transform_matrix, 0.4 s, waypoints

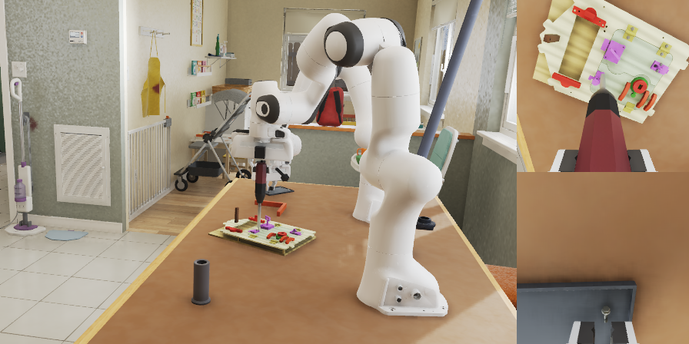R 497 -591 28, 4 4 -100, 67 74 6, 12. L 450 5 240, 0 -2 -100, -100 0 0, 34. Camera 208 1623 590, 15 -96 -22, -99 -16 4
right matrix: -0.742 0.669 0.044 0.497 0.670 0.741 0.043 -0.591 -0.004 0.061 -0.998 0.028; gripper: 0.012
left matrix: -0.002 -1.000 0.003 0.450 -1.000 0.002 -0.016 0.005 0.016 -0.003 -1.000 0.240; gripper: 0.034

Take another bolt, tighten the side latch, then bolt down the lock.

right matrix: -0.743 0.669 0.009 0.503 0.669 0.743 -0.001 -0.593 -0.008 0.005 -1.000 0.032
left matrix: -0.002 -1.000 0.000 0.450 -1.000 0.002 -0.014 0.006 0.014 0.000 -1.000 0.241; gripper: 0.000
